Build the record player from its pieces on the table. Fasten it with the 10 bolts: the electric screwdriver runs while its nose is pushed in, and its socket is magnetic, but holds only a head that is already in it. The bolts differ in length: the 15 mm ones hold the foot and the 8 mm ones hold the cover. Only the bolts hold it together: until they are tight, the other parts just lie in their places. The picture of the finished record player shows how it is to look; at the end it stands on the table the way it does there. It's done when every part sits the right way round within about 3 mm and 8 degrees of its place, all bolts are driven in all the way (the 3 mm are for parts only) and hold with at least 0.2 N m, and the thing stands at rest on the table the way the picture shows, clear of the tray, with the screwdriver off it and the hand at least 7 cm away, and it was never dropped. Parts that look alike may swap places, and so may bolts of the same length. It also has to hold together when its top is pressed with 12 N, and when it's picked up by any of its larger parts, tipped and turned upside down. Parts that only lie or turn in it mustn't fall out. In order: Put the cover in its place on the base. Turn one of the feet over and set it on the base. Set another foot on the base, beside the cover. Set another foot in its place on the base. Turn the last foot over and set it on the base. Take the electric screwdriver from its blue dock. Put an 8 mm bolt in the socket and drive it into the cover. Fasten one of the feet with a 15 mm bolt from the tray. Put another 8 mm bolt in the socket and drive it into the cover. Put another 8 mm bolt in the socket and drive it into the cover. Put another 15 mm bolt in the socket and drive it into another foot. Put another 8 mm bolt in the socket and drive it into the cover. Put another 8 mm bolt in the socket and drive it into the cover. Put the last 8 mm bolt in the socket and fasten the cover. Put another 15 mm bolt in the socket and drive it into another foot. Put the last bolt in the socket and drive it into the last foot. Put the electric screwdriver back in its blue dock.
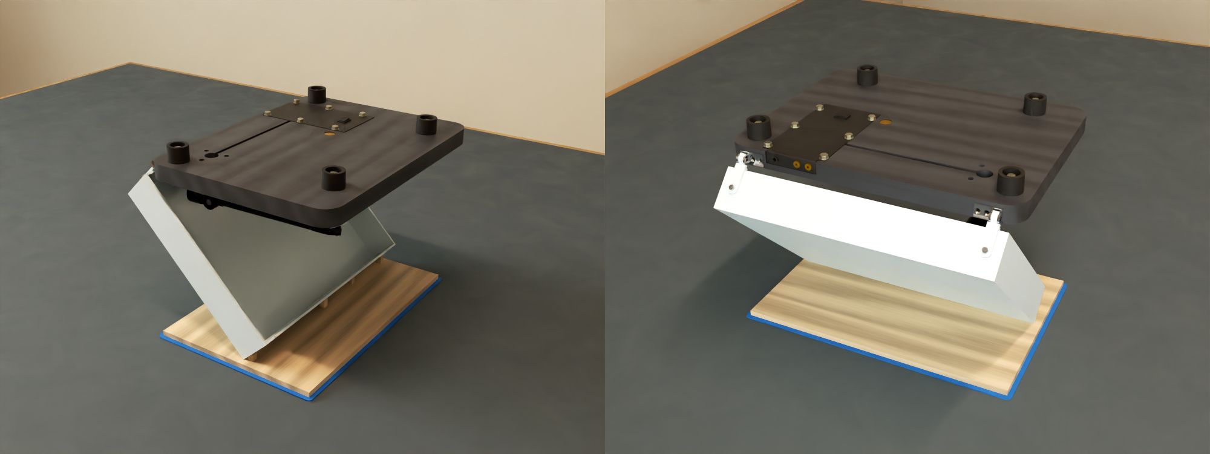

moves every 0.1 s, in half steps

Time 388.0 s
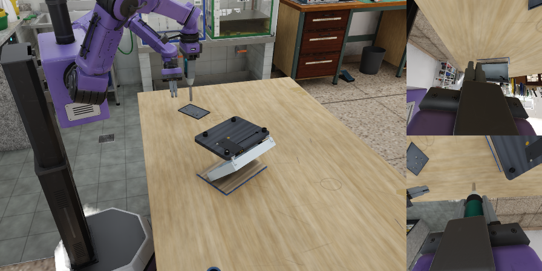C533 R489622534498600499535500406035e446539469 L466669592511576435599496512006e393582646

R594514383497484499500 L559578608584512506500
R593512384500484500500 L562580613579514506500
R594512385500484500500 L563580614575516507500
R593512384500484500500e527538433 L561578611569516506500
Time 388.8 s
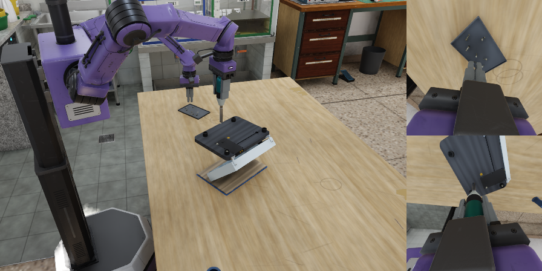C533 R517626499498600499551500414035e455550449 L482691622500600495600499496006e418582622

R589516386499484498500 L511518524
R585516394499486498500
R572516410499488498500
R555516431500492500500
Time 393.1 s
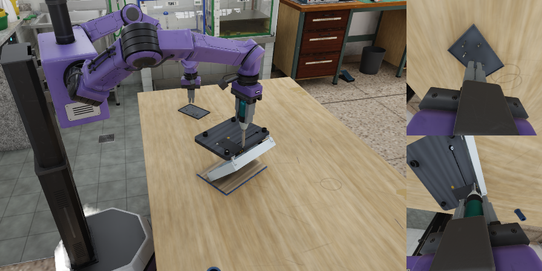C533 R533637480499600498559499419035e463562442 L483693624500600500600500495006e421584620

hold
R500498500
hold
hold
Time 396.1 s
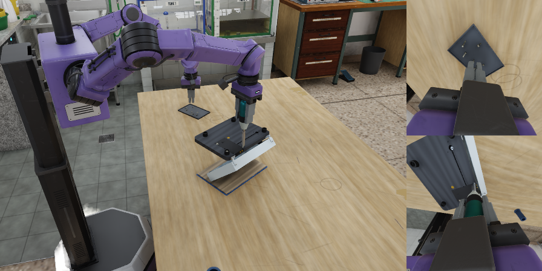C533 R533637480499600498559499419035e463562442 L483693624500600500600500495006e421584620

hold
R499498498
R500498500
R501498502
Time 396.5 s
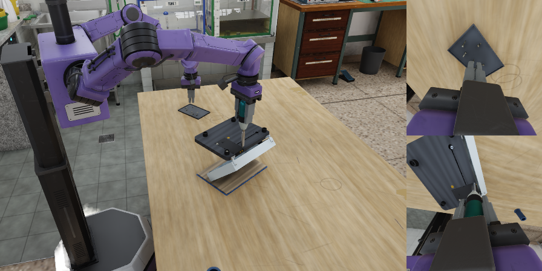C533 R533637479499600498559499419035e463562442 L483693624500600500600500495006e421584620

hold
R499496503
R499498503
hold
R497498499
hold
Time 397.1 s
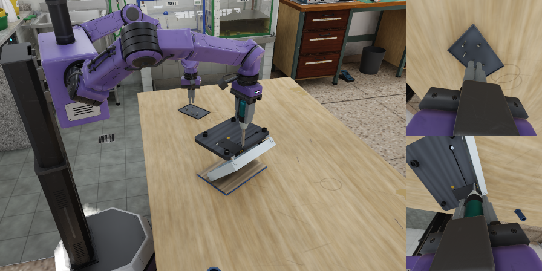C533 R533637480499600498559499419035e463561442 L483693624500600500600500495006e421584620

hold
R499500498
hold
R500500500
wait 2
R498500501
R500498500
hold
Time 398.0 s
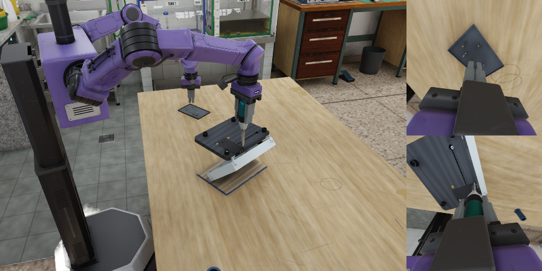C533 R533637480499600498559499419035e463561442 L483693624500600500600500495006e421584620

R500500500
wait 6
R500498500
hold
R501494502
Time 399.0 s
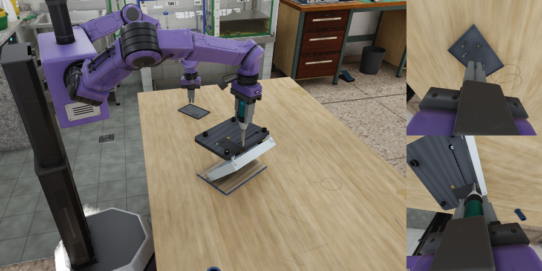C533 R533637480499600498559499419035e463561442 L483693624500600500600500495006e421584620

hold
R501492502
R498494501
hold
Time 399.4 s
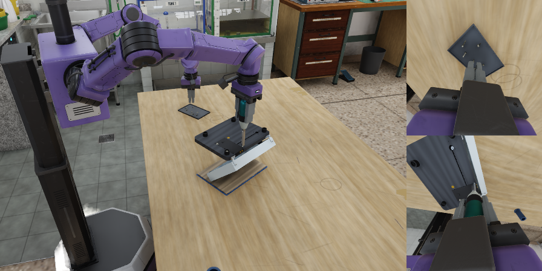C533 R533637480499600498559499419035e463561442 L483693624500600500600500495006e421584620

hold
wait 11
R499500498
R499502498
hold
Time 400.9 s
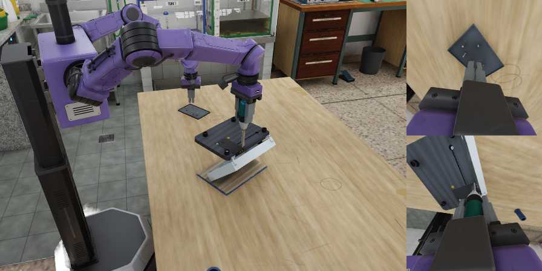C533 R533637480499600498559499419035e463561442 L483693624500600500600500495006e421584620

R498500501
hold
R497498502
R497498502
R496498501
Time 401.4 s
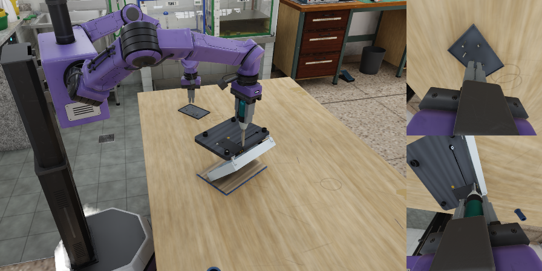C533 R533637480499600498559499419035e463561442 L483693624500600500600500495006e421584620

hold
R498498497
R501498497
hold
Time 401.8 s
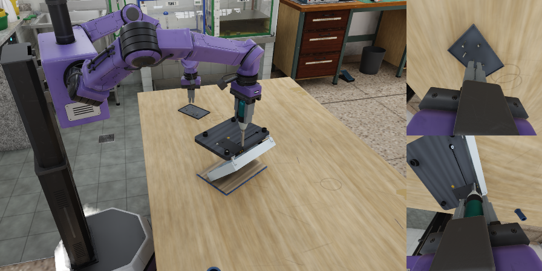C533 R533637480499600498559499419035e462561442 L483693624500600500600500495006e421584620

R503498501
hold
R501498504
R498498504
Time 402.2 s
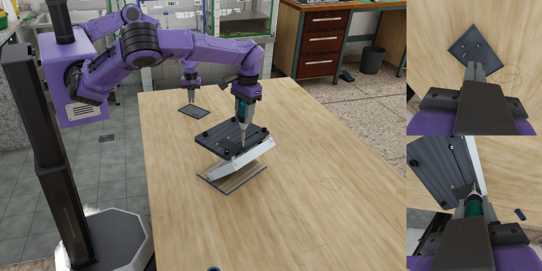C533 R533638480498600498559499419035e463561442 L483693624500600500600500495006e421584620

hold
R496498501
R496498498
R498496497
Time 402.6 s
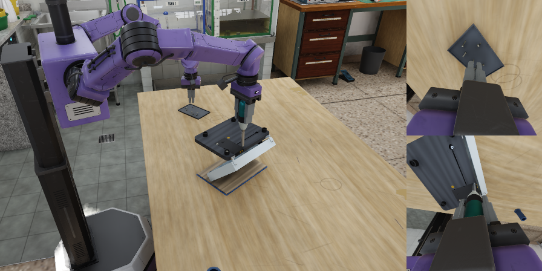C533 R533638480499600498559499419035e463561442 L483693624500600500600500495006e421584620

R501496497
hold
R503498501
hold
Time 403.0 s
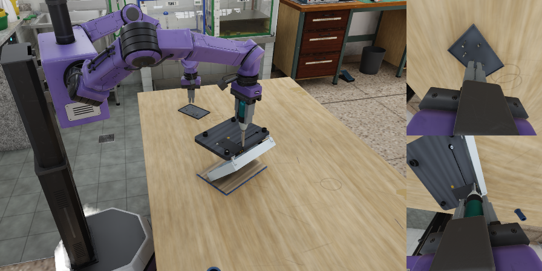C533 R533638479499600498559499419035e463561442 L483693624500600500600500495006e421584620

hold
R498498501
hold
R498500501
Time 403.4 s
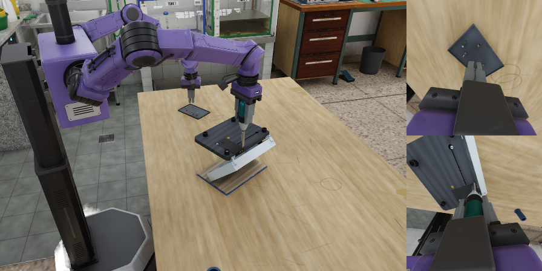C533 R533638480499600498559499419035e463561442 L483693624500600500600500495006e421584620

R498500501
R498502501
R498502501
R497502499
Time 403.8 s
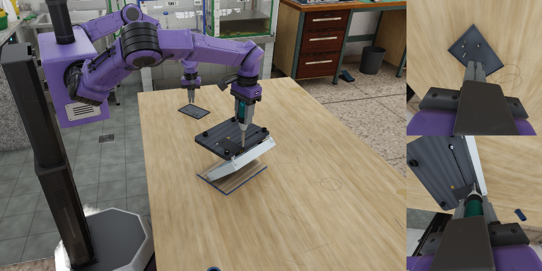C533 R533638480499600498559499419035e463561442 L483693624500600500600500495006e421584620

R498502501
hold
hold
R500498500
hold
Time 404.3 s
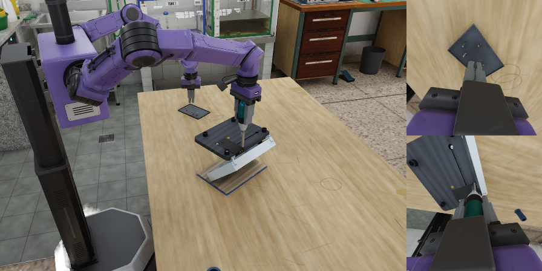C533 R533638480499600498559499419035e463561442 L483693624500600500600500495006e421584620

hold
hold
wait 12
R502500499
R501500502
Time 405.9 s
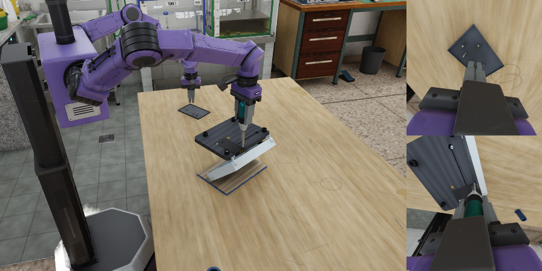C533 R533638480499600498559499419035e463561442 L483693624500600500600500495006e421584620

hold
R498500501
hold
R497500499
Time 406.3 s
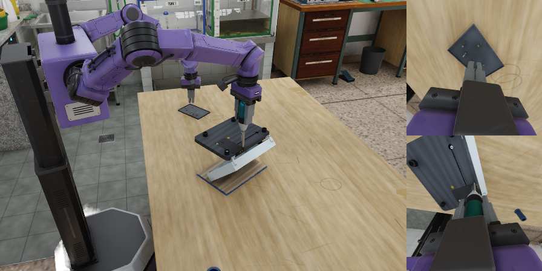C533 R533638480499600498559499419035e463561442 L483693624500600500600500495006e421584620

R498500497
hold
R502500499
R503500501
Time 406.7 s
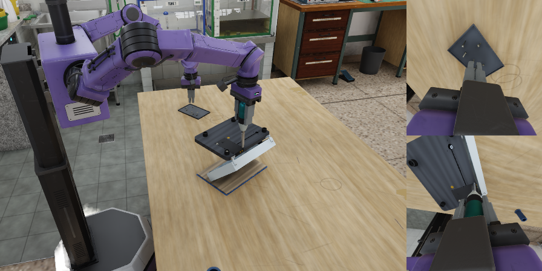C533 R533639479499600498559499419035e463561442 L483693624500600500600500495006e421584620

R504500502
R502500503
R501500504
R498500504
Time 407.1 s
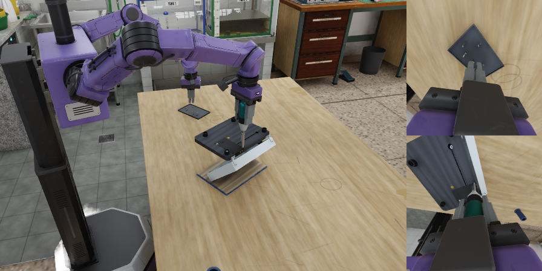C533 R533639480498600498559499419035e463561443 L483693624500600500600500495006e421584620

R497500502
R497500499
hold
R502500499
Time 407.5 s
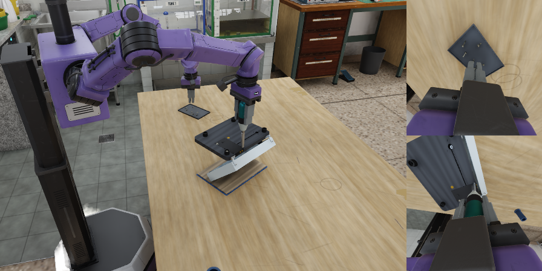C533 R533639480499600498559499419035e463561442 L483693624500600500600500495006e421584620

hold
hold
hold
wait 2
Re483434589
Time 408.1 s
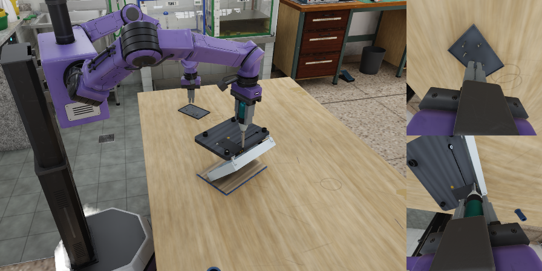C533 R533639480498600498559499419035e463561442 L483693624500600500600500495006e421584620

hold
hold
hold
R500500500
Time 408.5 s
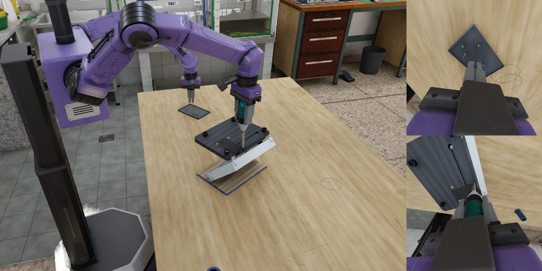C533 R533639480499600497559499419035e461553453 L483693624500600499600500495006e421584620

hold
hold
hold
hold
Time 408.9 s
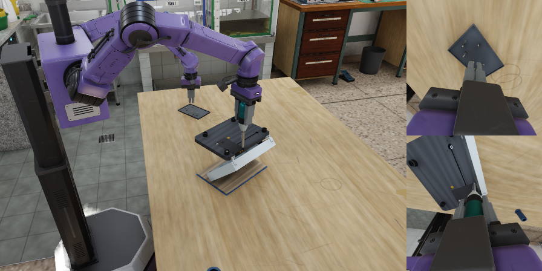C533 R533639479499600498559499419035e461553453 L483693624500600500600500495006e421584620

R500502500
R499504498
R497506499
R497508499
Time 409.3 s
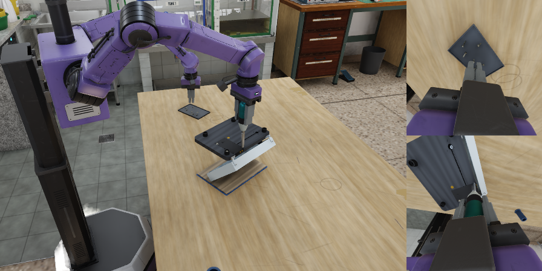C533 R533639479499600498559499419035e461553453 L483693624500600500600500495006e421584620

hold
hold
hold
R499506498
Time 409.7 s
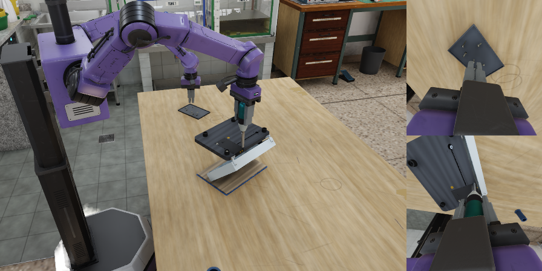C533 R533639480499600498559499419035e461553453 L483693624500600499600500495006e421584620

R499508498
hold
hold
hold
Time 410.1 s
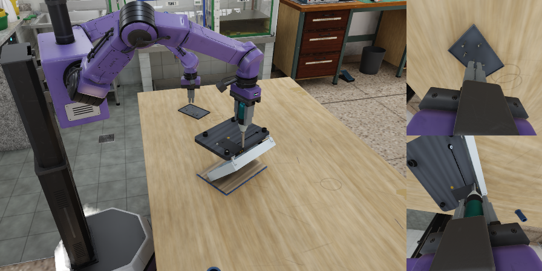C533 R533639479499600498559499419035e461553453 L483693624500600499600500495006e421584620

R499508498
hold
hold
R499508498
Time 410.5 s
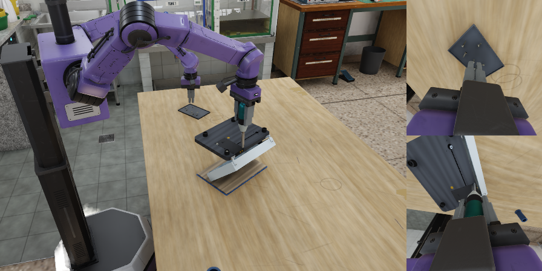C533 R533639479499600498559499419035e461553453 L483693624500600499600500495006e421584620

hold
R499508498
hold
R499508498
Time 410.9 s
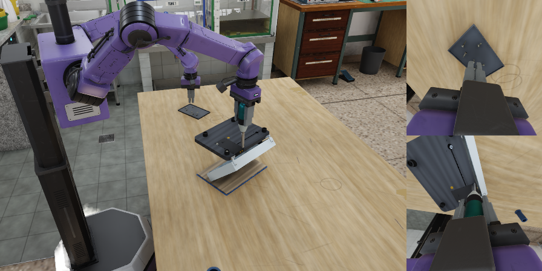C533 R533640479499600498559499419035e461553453 L483693624500600499600500495006e421584620

hold
R499508498
hold
hold
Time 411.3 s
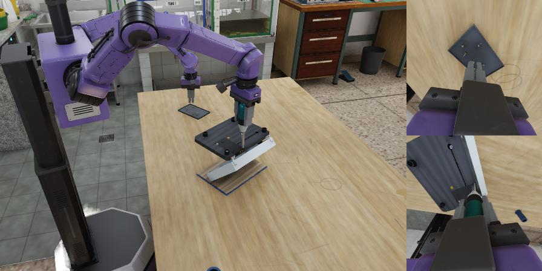C533 R533640479499600498559499419035e461553453 L483693624500600499600500495006e421584620

R499508498
hold
hold
R499508498
